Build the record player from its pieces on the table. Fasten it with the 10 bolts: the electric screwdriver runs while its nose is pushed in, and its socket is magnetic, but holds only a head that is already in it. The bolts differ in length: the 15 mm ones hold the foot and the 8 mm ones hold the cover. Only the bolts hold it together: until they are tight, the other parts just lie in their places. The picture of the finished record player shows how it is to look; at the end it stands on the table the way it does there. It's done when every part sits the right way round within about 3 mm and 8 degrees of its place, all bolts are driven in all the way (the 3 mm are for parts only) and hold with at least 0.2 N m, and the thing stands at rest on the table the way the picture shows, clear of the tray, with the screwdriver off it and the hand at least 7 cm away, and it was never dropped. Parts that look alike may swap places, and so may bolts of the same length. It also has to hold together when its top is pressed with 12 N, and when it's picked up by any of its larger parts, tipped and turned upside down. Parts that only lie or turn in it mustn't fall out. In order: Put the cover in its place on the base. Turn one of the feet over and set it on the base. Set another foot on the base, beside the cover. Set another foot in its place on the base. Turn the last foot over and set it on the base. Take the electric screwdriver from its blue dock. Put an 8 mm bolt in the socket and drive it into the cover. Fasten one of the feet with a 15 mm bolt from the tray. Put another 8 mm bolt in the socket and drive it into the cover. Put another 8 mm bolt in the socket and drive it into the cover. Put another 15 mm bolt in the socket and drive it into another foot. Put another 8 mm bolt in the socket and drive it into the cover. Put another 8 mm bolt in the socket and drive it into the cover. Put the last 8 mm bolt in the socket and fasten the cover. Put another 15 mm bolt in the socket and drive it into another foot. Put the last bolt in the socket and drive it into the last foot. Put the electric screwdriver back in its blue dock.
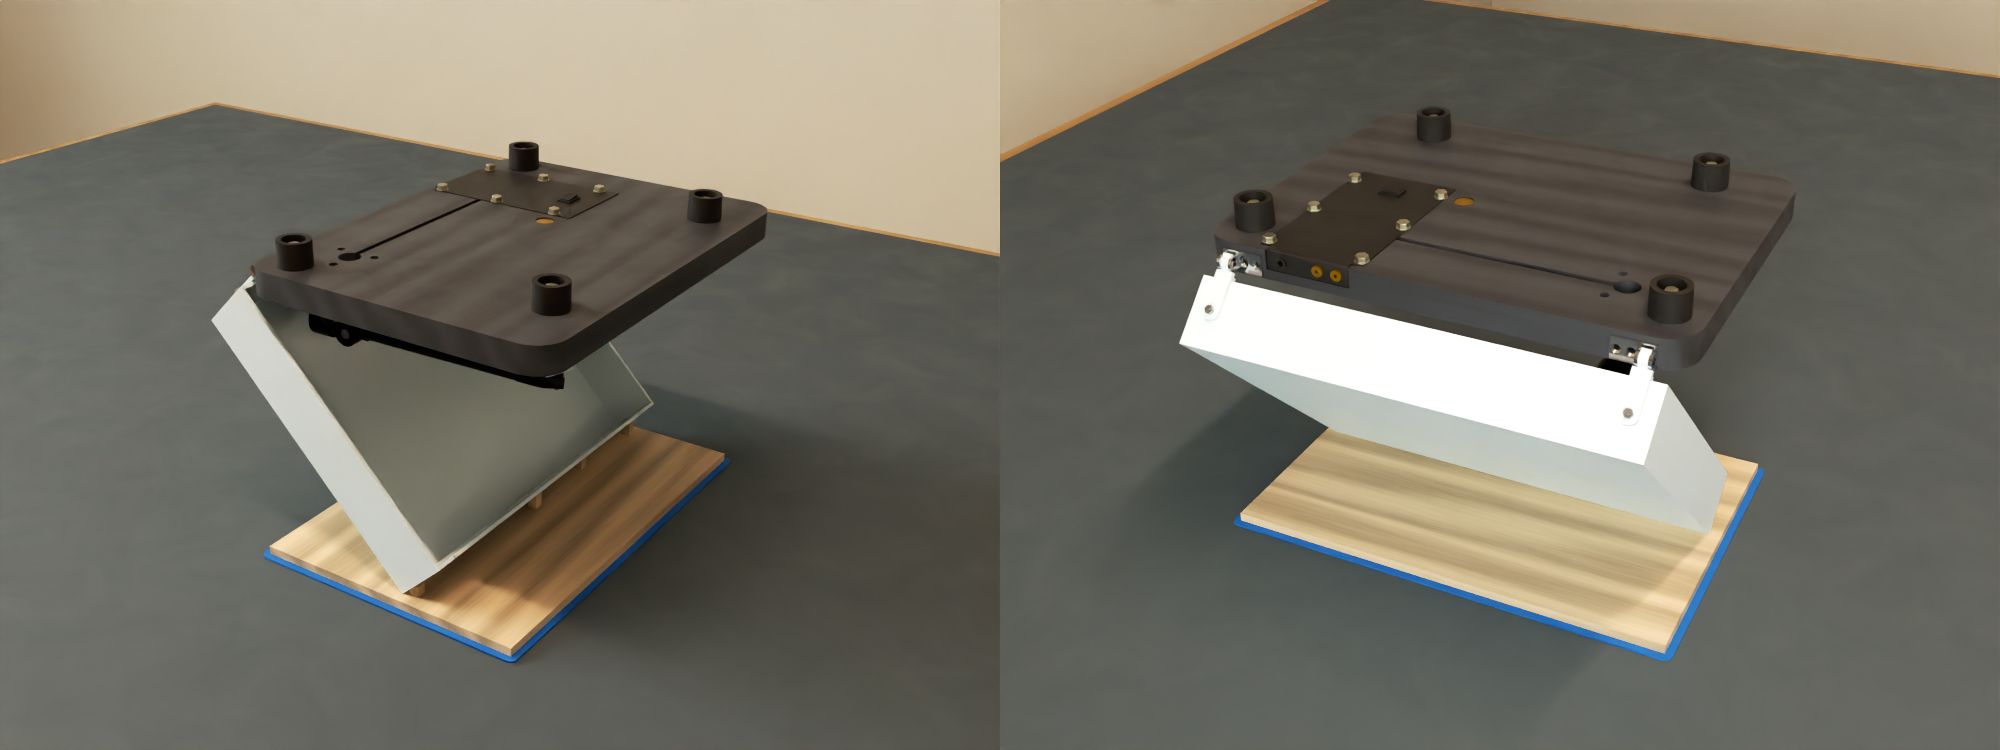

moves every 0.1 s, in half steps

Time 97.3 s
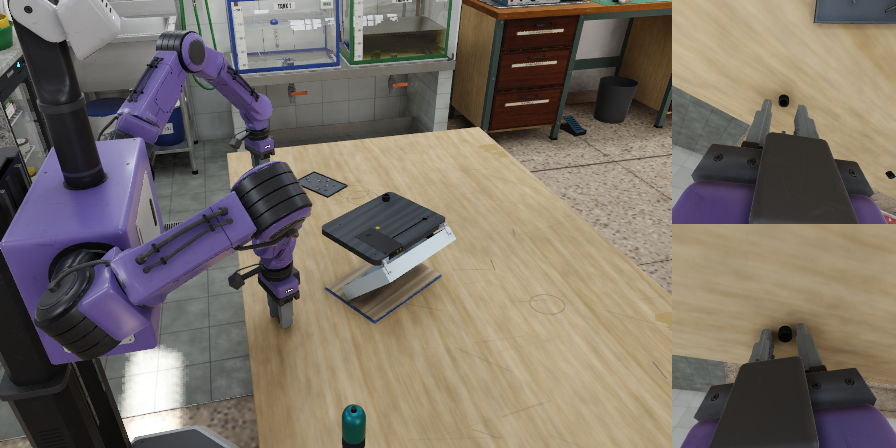C533 R468707467501600500558499419034e477595406 L441694615500600499562499421034e412585560

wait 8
R500500500500500500494
hold
hold
R500500500500500500494
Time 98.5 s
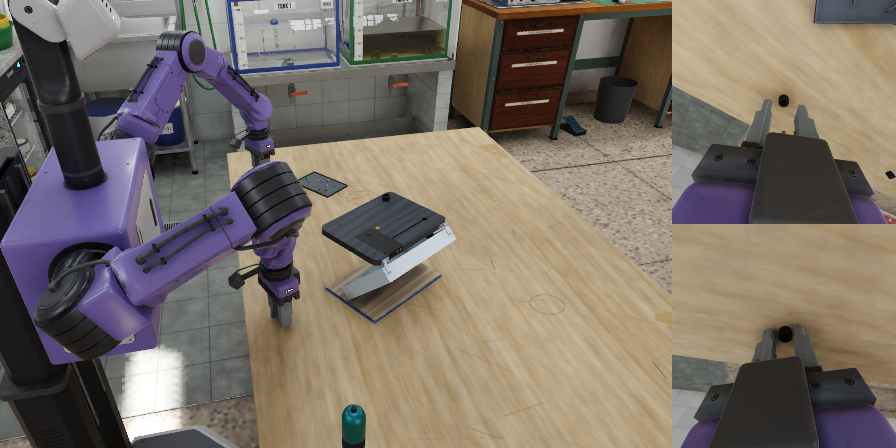C533 R468707467501600500558499419028e477595406 L441694615500600499562499421034e412585560

hold
R500500500500500500494
hold
R500500500500500500494
